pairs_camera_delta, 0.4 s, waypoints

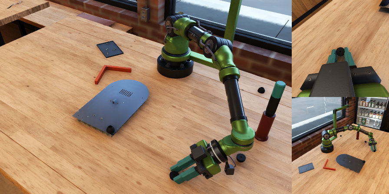R 94 232 823, -80 54 27, -16 -63 76, 27. Camera 720, 0 -77 -63

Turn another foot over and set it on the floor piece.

position x=-6 y=-21 z=-9 rotation rx=+0.5 ry=+2.7 rz=-1.7 grip=-27
